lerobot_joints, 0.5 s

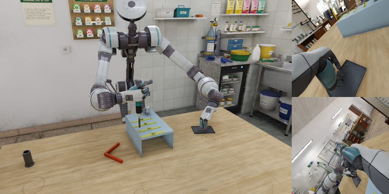R joints 52 18 -7 73 109 -84 19, 745 -109 380, -54 84 2, 84 54 2, 0, tips 84 118 98, 32 49 81, 7 49 83. L joints 49 43 -39 77 80 -56 -42, 745 305 24, -1 -6 -100, -64 77 -4, 0, tips 24 -46 133, 27 -72 135, 9 -54 93. Torso joints 530. Base. Camera 1755 -470 752, -88 30 -37, 33 94 -1
{"right_j1.pos": 52.4, "right_j2.pos": 17.8, "right_j3.pos": -6.8, "right_j4.pos": 73.3, "right_j5.pos": 108.8, "right_j6.pos": -84.3, "right_j7.pos": 18.8, "right_grip.pos": 0, "right_thumb_x.pos": 83.8, "right_thumb_y.pos": 117.6, "right_thumb_z.pos": 98.3, "right_index_x.pos": 32.2, "right_index_y.pos": 48.8, "right_index_z.pos": 81.3, "right_middle_x.pos": 6.8, "right_middle_y.pos": 48.7, "right_middle_z.pos": 83.0, "left_j1.pos": 48.8, "left_j2.pos": 43.0, "left_j3.pos": -39.1, "left_j4.pos": 76.7, "left_j5.pos": 79.5, "left_j6.pos": -55.7, "left_j7.pos": -41.6, "left_grip.pos": 0, "left_thumb_x.pos": 23.7, "left_thumb_y.pos": -45.6, "left_thumb_z.pos": 133.4, "left_index_x.pos": 26.9, "left_index_y.pos": -71.7, "left_index_z.pos": 135.4, "left_middle_x.pos": 8.7, "left_middle_y.pos": -54.1, "left_middle_z.pos": 93.2, "t1.pos": 530.4, "forward.pos": 0.0, "left.pos": 0.0, "turn_left.pos": 0.0}

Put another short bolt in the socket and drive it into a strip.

{"right_j1.pos": 52.5, "right_j2.pos": 18.0, "right_j3.pos": -7.0, "right_j4.pos": 73.4, "right_j5.pos": 108.6, "right_j6.pos": -84.3, "right_j7.pos": 18.8, "right_grip.pos": 0, "right_thumb_x.pos": 83.4, "right_thumb_y.pos": 117.9, "right_thumb_z.pos": 98.2, "right_index_x.pos": 32.1, "right_index_y.pos": 51.4, "right_index_z.pos": 75.0, "right_middle_x.pos": 7.1, "right_middle_y.pos": 52.0, "right_middle_z.pos": 75.3, "left_j1.pos": 40.4, "left_j2.pos": 44.7, "left_j3.pos": -35.7, "left_j4.pos": 90.3, "left_j5.pos": 46.4, "left_j6.pos": -49.1, "left_j7.pos": 9.0, "left_grip.pos": 0, "left_thumb_x.pos": 23.6, "left_thumb_y.pos": -45.7, "left_thumb_z.pos": 133.4, "left_index_x.pos": 26.8, "left_index_y.pos": -72.0, "left_index_z.pos": 135.3, "left_middle_x.pos": 8.7, "left_middle_y.pos": -54.2, "left_middle_z.pos": 92.7, "t1.pos": 530.6, "forward.pos": 0.1, "left.pos": 0.0, "turn_left.pos": 0.0}
